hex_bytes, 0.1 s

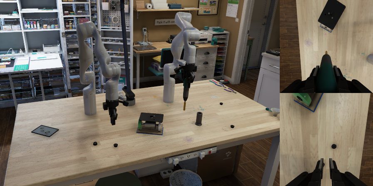R -151 731 1297, 0 100 -1, 36 -1 -93, 15. L 311 572 1505, -1 100 0, -36 0 93, 35. Camera 891, 0 39 92, 100 -1 0

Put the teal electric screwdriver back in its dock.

800800800800800800D307077ED820800800800FFF
